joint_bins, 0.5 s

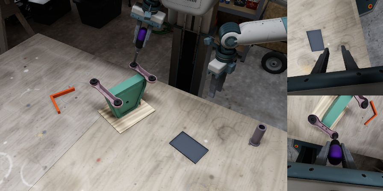R joints 105 13 -100 121 -77 92 -88, 428 -45 344, 0 -27 -96, 23 -94 26, 33. L joints 101 64 -114 130 -95 76 -36, 449 326 248, -1 0 -100, -98 22 1, 40. Torso joints 808. Base. Camera 1258 484 976, -61 -37 -70, -53 85 0

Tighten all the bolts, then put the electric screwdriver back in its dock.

129 115 123 117 133 135 127 46 128 128 128 128 128 128 128 80 128 128 128 128
